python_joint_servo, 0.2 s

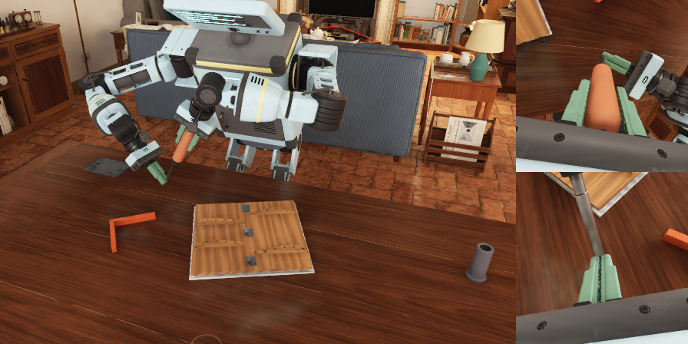R joints 91 61 -79 118 -84 44 -35, 454 -141 68, 12 71 -70, 99 -17 0, 2. L joints 121 22 -80 98 -75 73 76, 472 -40 225, -9 -49 -87, 2 -87 49, 32. Torso joints 370. Base. Camera 1484 552 784, -82 -29 -50, -34 94 1
right.servo_j([1.586, 1.059, -1.378, 2.056, -1.474, 0.760, -0.614])
right.gripper.move(0.002)
left.servo_j([2.106, 0.383, -1.402, 1.711, -1.318, 1.267, 1.320])
left.gripper.move(0.032)
torso.move(0.370)
base.move(0.000, 0.000, 0.000)

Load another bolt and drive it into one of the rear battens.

right.servo_j([1.586, 1.060, -1.378, 2.057, -1.473, 0.759, -0.615])
right.gripper.move(0.000)
left.servo_j([2.105, 0.387, -1.401, 1.717, -1.323, 1.260, 1.323])
left.gripper.move(0.000)
